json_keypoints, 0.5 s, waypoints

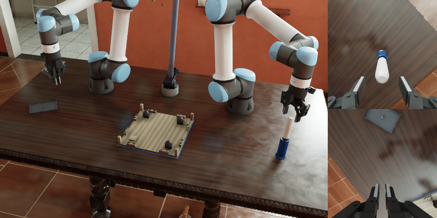R 465 -449 276, 0 0 -100, -87 50 0, 11. L 428 634 241, 0 0 -100, 75 66 0, 63. Camera 1724 401 1075, -80 -20 -56, -25 97 1
{"right": {"points": [464.6, -448.6, 396.3, 478.6, -456.6, 276.4, 451.6, -441.1, 276.3]}, "left": {"points": [428.4, 634.3, 361.1, 459.0, 661.3, 241.0, 396.9, 606.9, 241.3]}}

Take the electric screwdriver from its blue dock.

{"right": {"points": [464.6, -448.6, 396.4, 478.6, -456.7, 276.5, 451.6, -441.1, 276.3]}, "left": {"points": [428.9, 635.0, 320.0, 459.6, 662.2, 199.9, 397.5, 607.8, 200.1]}}
